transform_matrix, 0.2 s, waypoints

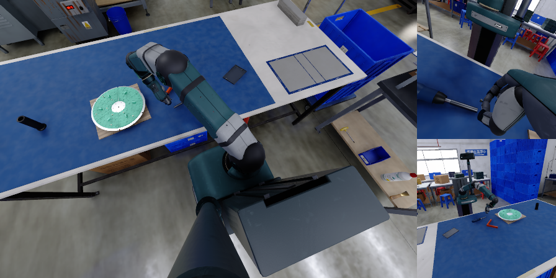R 527 202 66, 8 -34 -94, -100 0 -8, 0, tips 18 41 106, 19 53 106, 6 45 62. Base. Camera -7 155 721, 34 -12 -93, -33 -95 0
matrix: -0.027 -0.997 0.076 0.527 -0.939 -0.001 -0.343 0.202 0.342 -0.081 -0.936 0.066; gripper: 0.000; thumb: 0.018 0.041 0.106; index: 0.019 0.053 0.106; middle: 0.006 0.045 0.062
base: 0.000 0.000 0.000

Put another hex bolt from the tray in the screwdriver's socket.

matrix: 0.158 -0.987 0.019 0.514 -0.947 -0.157 -0.282 0.217 0.281 0.027 -0.959 0.047; thumb: 0.018 0.043 0.104; index: 0.020 0.050 0.105; middle: 0.006 0.045 0.063
